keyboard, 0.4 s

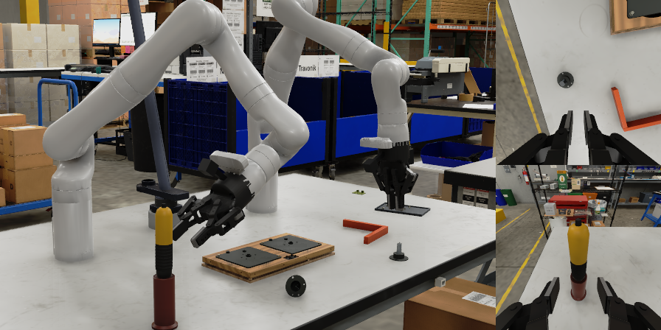R -105 351 1216, -61 50 -62, -71 -1 70, 55. L 366 381 1630, 8 100 -1, -59 6 81, 16. Camera 1275, 0 18 98, 100 -1 0

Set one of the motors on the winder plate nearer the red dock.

R> d13 r10 w13 L> d3 f25 s42 q27 j4
